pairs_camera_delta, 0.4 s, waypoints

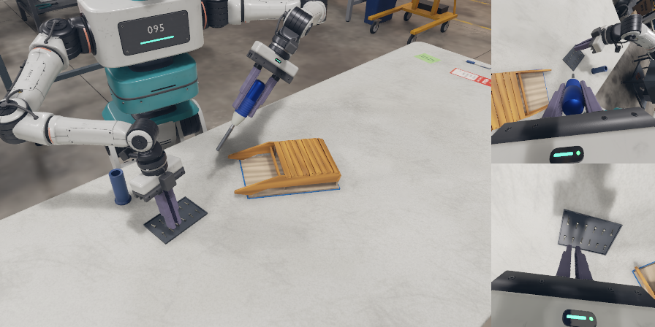R -187 150 1026, 17 83 54, 60 -51 61, 9. L -4 -149 1066, -53 82 22, -81 -41 -43, 37. Base. Camera 809, 0 -77 -63

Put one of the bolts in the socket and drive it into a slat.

R: position x=-3 y=+15 z=+14 rotation rx=+0.0 ry=-1.1 rz=-0.9 grip=+1 | L: position x=+0 y=-1 z=-1 rotation rx=-0.1 ry=+0.0 rz=+0.0 grip=-10 | base forward=+0 left=+0 turn_left=+0.0
